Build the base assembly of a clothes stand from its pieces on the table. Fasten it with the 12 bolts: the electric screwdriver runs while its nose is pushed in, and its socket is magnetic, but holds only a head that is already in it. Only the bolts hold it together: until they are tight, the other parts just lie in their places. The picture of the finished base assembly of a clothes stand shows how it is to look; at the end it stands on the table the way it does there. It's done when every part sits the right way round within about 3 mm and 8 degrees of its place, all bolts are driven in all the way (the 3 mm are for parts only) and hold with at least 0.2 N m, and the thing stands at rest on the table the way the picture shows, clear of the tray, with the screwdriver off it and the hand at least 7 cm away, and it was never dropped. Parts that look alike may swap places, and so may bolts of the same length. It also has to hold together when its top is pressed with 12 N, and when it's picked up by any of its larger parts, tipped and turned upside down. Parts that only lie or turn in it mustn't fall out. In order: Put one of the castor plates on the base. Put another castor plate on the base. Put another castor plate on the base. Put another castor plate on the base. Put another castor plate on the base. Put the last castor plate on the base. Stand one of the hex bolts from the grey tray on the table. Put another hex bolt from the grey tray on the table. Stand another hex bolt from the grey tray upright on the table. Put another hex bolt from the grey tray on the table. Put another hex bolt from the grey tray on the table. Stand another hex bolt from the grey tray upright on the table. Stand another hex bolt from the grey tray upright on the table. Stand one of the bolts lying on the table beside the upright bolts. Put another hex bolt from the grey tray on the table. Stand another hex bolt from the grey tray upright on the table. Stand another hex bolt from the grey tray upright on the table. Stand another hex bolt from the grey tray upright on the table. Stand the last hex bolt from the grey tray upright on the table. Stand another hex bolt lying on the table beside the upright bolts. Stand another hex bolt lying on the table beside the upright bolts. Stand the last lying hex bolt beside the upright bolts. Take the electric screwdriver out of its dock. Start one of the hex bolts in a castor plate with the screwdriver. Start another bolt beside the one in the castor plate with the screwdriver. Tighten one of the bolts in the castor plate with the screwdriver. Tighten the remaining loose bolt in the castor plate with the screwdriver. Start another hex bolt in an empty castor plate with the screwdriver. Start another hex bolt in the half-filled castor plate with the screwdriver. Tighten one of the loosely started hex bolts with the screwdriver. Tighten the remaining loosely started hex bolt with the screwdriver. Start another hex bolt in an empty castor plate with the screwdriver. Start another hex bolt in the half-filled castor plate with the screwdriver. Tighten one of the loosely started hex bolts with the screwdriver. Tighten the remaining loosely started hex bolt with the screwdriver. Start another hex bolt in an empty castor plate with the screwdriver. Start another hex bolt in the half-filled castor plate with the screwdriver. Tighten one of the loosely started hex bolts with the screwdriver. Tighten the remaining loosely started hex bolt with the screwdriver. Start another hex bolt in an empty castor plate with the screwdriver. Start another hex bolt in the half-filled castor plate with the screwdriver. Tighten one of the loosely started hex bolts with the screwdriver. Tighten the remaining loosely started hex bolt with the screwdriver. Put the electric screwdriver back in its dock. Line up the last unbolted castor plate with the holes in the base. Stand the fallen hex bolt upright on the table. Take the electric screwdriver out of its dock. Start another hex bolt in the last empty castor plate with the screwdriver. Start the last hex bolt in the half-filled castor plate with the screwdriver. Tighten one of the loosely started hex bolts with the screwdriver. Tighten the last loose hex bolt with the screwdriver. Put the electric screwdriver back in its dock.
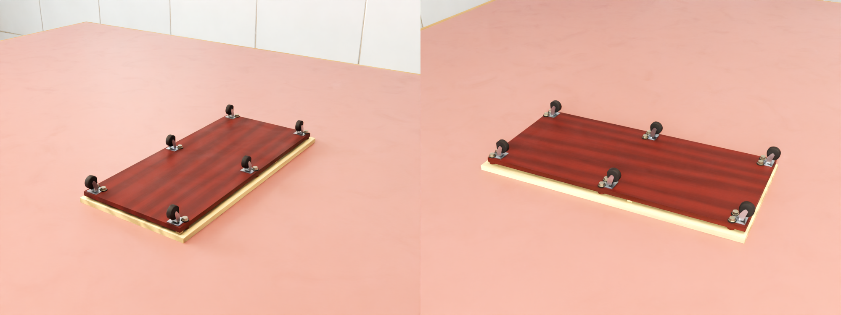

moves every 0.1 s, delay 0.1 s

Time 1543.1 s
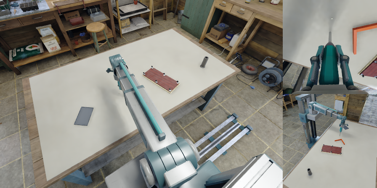C552 R466692417507600496539502592028e472634396

R500501500500483500500
hold
hold
hold
hold
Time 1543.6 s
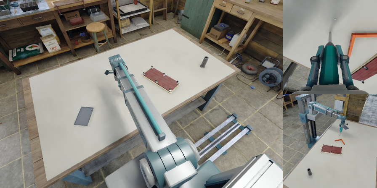C552 R466692417507600497522502598028e472634396

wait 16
R500500500
hold
R500497500
R500495500
R500487501
R502478502500501500500
R508468505500503500500
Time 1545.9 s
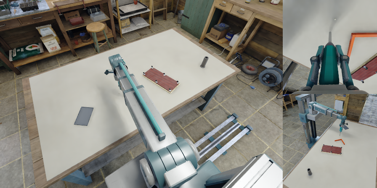C552 R466691417507600497522502598028e472633395

R518460510500505501500
R531458516500507501500
R545464522500509501500
R555474526501511501500
R562483529501512501500
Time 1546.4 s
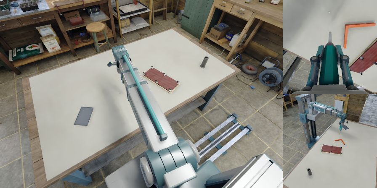C552 R474677421506600496528502596028e479621399

R564490531501513501500
R564494533501513501500
R564496535501513501500
R563497535501513501500
R563498534501513502500
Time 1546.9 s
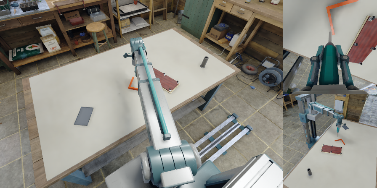C552 R498673433503600496544502590028e501617410

R563499532501513502500
R563502532501513501500
R563505532501512501500
R559510531501511501500
R552515527501509501500
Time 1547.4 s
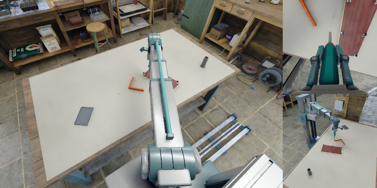C552 R522673447500600497559502581028e523617423

R541519521500507500500
R529522515500505500500
R518519509
R510513504500502500500
R504506501
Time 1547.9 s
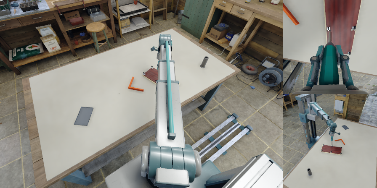C552 R538680455499600497566503575028e537623431

hold
hold
hold
hold
hold
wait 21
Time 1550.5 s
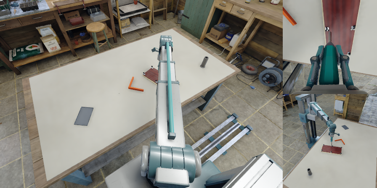C552 R539682455499600497567503574028e538625432

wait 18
R500500500
R498505499
R496514497
R495519495499500500500
R496516496
hold
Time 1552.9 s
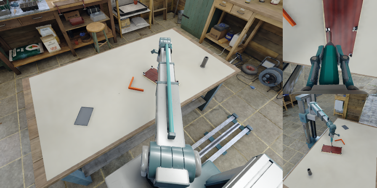C552 R538686455499600497567503574028e537628431

R499503499
hold
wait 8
R500500500
R500502500
R500505500
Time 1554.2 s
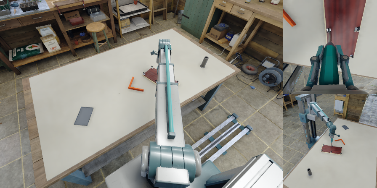C552 R538688454499600497567503574028e537630431

R500507500
R500507500
hold
R500499500
hold
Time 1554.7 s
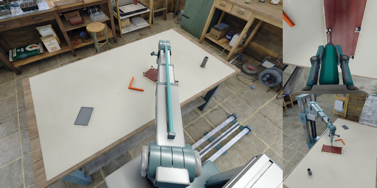C552 R538690454499600497567503574028e537632431

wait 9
R501500500
R501501500
hold
R501501500
hold
hold
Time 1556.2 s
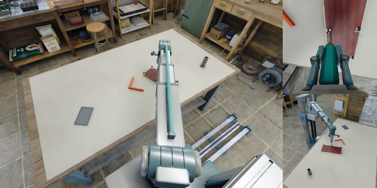C552 R538690454498600497567504574028e537631431

hold
hold
R500501500
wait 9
R499500500
R499500499
hold
hold
hold
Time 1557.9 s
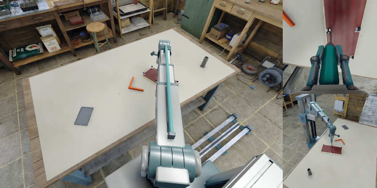C552 R538690454499600497567503574028e537631431

hold
hold
hold
R500500500
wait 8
R500501500
R500502500
R500503501
R500505501
R500506501
R499506501
hold
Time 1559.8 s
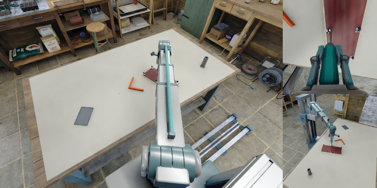C552 R538690454499600497567503574028e537632431

hold
hold
hold
hold
hold
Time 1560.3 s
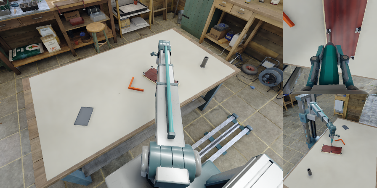C552 R538690455499600497567503574028e536632431

hold
hold
R500503501
R500502500
R501501500
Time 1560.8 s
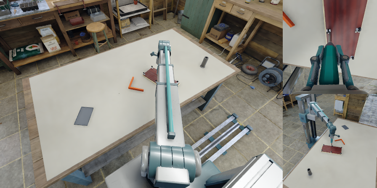C552 R538690455499600496567503574028e536632431

R501499500
R501499500
hold
R500500500
hold
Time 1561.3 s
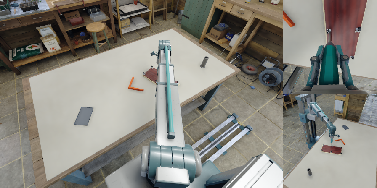C552 R538690454499600497567503574028e537632431

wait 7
R500500499
R501501498501500500500
R503501497502500502500
R506501498502500504500
R509501500500500507500
R511502502498499510500
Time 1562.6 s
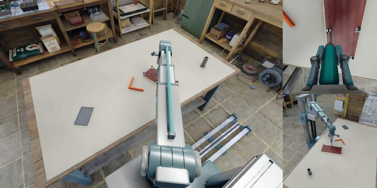C552 R538690454497600499567503574028e538632429

R513502503497499512500
R515503502498499513500
R515503500499499514500
R515503499501499514500
R514504499501500513500
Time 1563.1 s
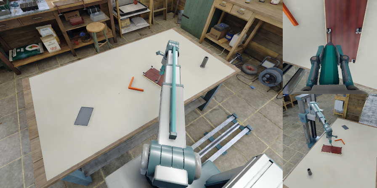C552 R543691454480598496565516575028e551633432

R513503499501500512500
R510503499501500509500
R507502499501499507500
R505500499
hold
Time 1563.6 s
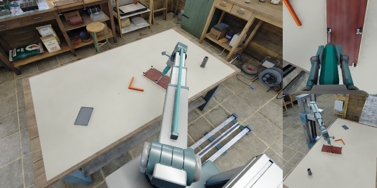C552 R548692454465594498561525575028e562637431

R502498500
R502497500
R502496500
hold
hold
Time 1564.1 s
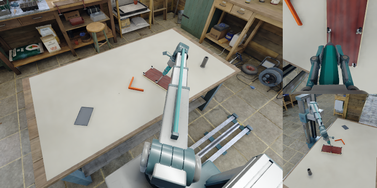C552 R549692454463593498560526576028e564636431

hold
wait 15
R500497500
R500489499
R498479498
R487472495500500498500
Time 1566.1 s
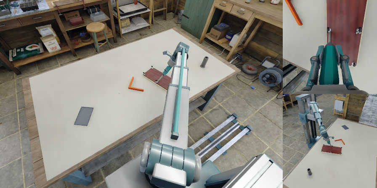C552 R549691454464593498560525576028e564636431

R472470491499501497500
R454475487499501495500
R442481484499500494500
R436489482499500493500
R435494481499500493500
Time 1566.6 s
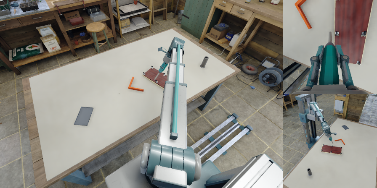C552 R538681450468595497562523575028e552626427

R435496481499500492500
R435497481499500492500
R435497481499500492500
R434497481499500492500
R435498482499500492500
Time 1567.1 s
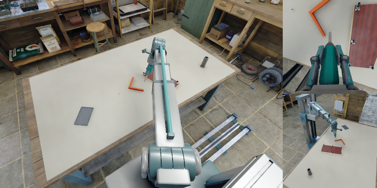C552 R512679443479598496564517575028e525623420

R435498482499500492500
R435499483499500492500
R435499482499501492500
R435501481499501492500
R435502480499500492500
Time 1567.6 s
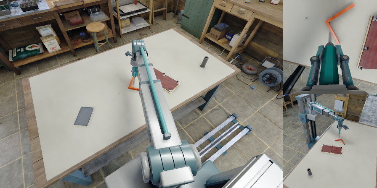C552 R487679436491599495566510574028e497622414

R436505481499500493500
R439508482499500494500
R447514485499500495500
R456519487499500496500
R467523491499500497500
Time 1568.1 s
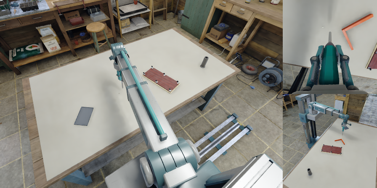C552 R463681429501600494567504574028e472624408

R477524494500500498500
R487518497
R494510498500500499500
hold
hold
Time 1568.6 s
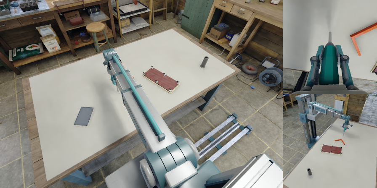C552 R453689426504600494567502574028e462631407

hold
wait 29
R503502498
R506505495501500501500
R508506494501500502500
R506505495
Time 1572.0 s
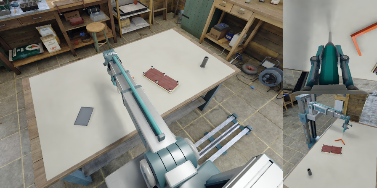C552 R454690425504600494567502574028e462632406

R503502497
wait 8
R500500500
R500501500
hold
hold
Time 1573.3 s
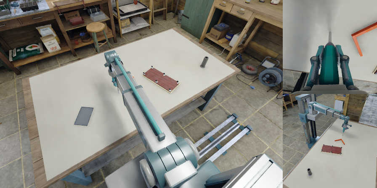C552 R455692424503600494567502574028e464633405

hold
hold
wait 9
R500500500
hold
hold
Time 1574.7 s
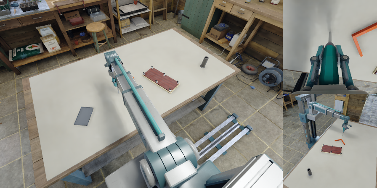C552 R455692424503600494567502574028e464633405

hold
hold
hold
hold
hold
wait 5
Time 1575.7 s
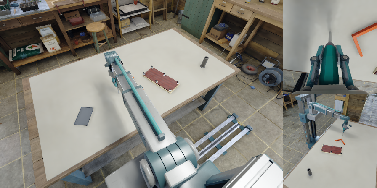C552 R455692424503600494567502574028e464634405

hold
hold
R500500500
hold
hold
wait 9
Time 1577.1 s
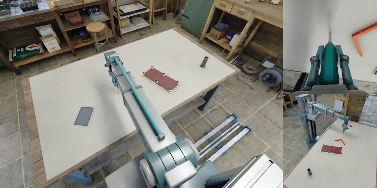C552 R455692424503600494567502574028e464634405

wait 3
R500500500
R500501500
R500503500
R500504500
R500505500
